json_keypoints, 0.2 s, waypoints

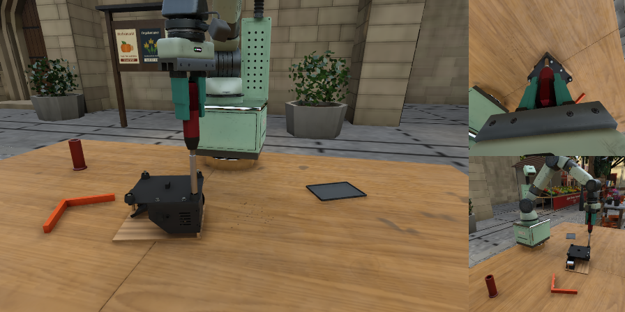R 489 42 280, 0 -1 -100, 92 -38 0, 30. Camera 934 229 353, -92 -21 -32, -22 97 0
{"arm": {"points": [488.9, 42.5, 400.3, 465.5, 51.3, 280.2, 511.8, 32.0, 280.3]}}

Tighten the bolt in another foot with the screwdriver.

{"arm": {"points": [491.4, 41.3, 400.3, 481.6, 45.3, 280.3, 500.2, 37.6, 280.2]}}
